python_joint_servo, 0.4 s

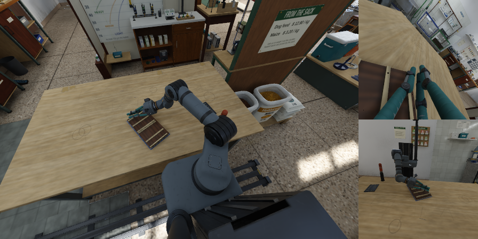R joints 33 -54 79 77 88 75 -87, 611 347 76, 11 95 -29, 3 29 96, 14. Torso joints 726. Base. Camera 9 148 788, 54 -16 -83, -29 -96 0
arm.servo_j([0.569, -0.940, 1.386, 1.337, 1.534, 1.306, -1.522])
arm.gripper.move(0.014)
torso.move(0.726)
base.move(0.000, 0.000, 0.000)

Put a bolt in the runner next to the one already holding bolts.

arm.servo_j([0.572, -0.940, 1.384, 1.338, 1.530, 1.309, -1.521])
